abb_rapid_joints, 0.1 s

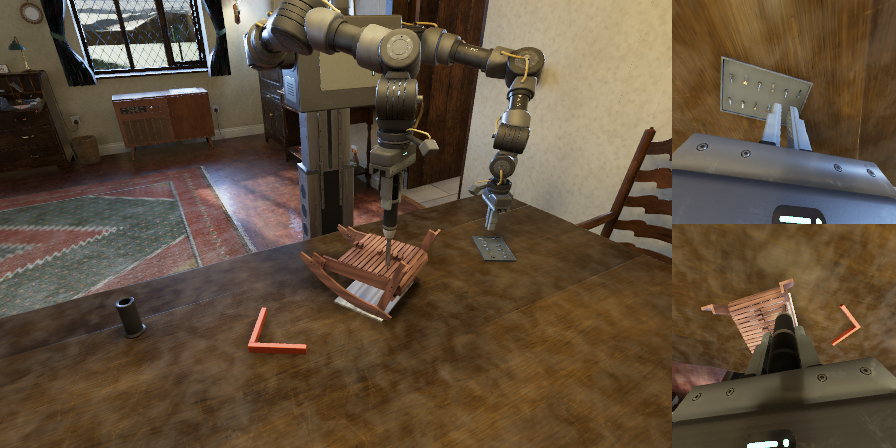R joints 103 5 -125 57 -67 29 -66, 657 -157 323, 0 0 -100, 50 -87 0, 31. L joints 81 35 -130 87 -45 -4 -151, 490 330 71, -1 -1 -100, -91 41 1, 10. Torso joints 870. Base. Camera 1287 -552 657, -81 34 -47, 40 92 -2
T_ROB_R: MoveAbsJ [103.0,4.8,-125.3,57.1,-67.2,29.2,-65.8], vmax, fine, tool0;
T_ROB_R: g_MoveTo 30.7;
T_ROB_L: MoveAbsJ [81.0,34.7,-130.1,87.1,-44.5,-4.4,-151.2], vmax, fine, tool0;
T_ROB_L: g_MoveTo 10.2;
Set_torso [869.9];
Set_base [0.0,0.0,0.0];

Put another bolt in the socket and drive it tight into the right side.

T_ROB_R: MoveAbsJ [102.2,5.1,-125.2,57.4,-66.6,28.2,-65.5], vmax, fine, tool0;
T_ROB_R: g_MoveTo 0.0;
T_ROB_L: MoveAbsJ [77.0,32.9,-130.5,82.6,-41.9,-5.4,-152.4], vmax, fine, tool0;
Set_base [0.1,0.0,0.0];
